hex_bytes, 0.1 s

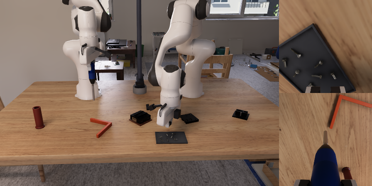R -248 322 1133, 0 100 0, -14 0 -99, 35. L 140 566 975, 1 100 -1, 51 0 86, 11. Camera 631, 0 38 92, 100 0 0

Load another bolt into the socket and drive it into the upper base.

800800800800800800FFF7537A480E801804651DB6
